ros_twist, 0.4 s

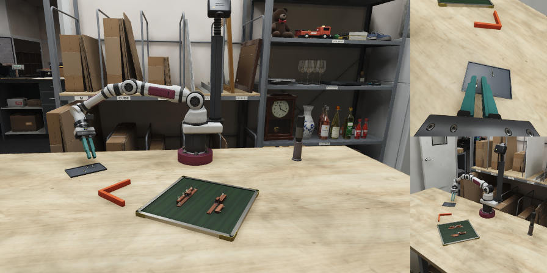R 54 -464 812, 59 34 -73, 59 -80 11, 11. Camera 1264 -126 1212, -96 13 -25, 13 99 2

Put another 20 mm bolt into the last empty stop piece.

twist: {linear: {x: -0.047, y: -0.026, z: -0.037}, angular: {x: 0.18, y: 0.15, z: -0.32}}
gripper: {position: 0.011}
